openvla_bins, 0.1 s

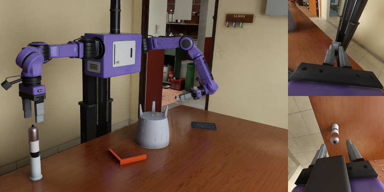R -409 76 1076, -4 96 26, 80 19 -57, 62. L 246 5 1909, -95 29 -8, -16 -26 95, 15. Base. Camera 619, 4 -97 -26

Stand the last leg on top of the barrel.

128 128 128 128 128 128 168 127 124 125 124 140 134 33 128 128 128
